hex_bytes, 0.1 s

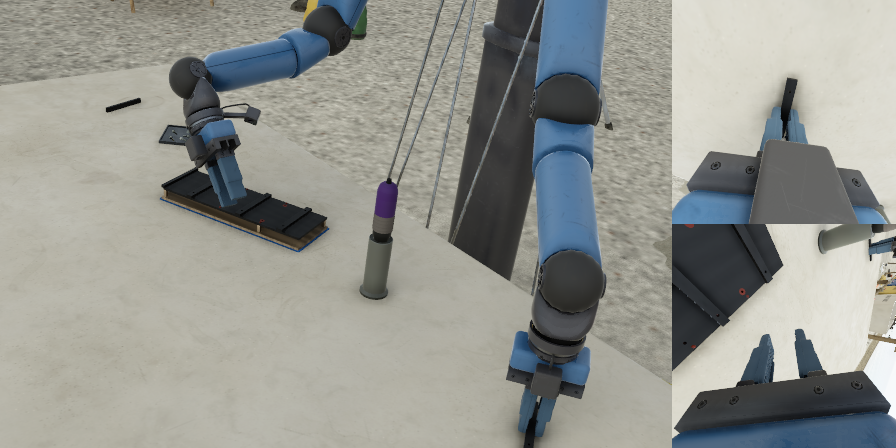R -120 644 1245, 42 72 -55, 44 -69 -57, 30. L 331 720 812, 0 100 0, -96 0 29, 10. Base. Camera 735, 5 48 88, 100 -9 0

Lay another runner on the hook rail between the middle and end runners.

800800800800800800AD47F78587487D37FE81EFEC800800800
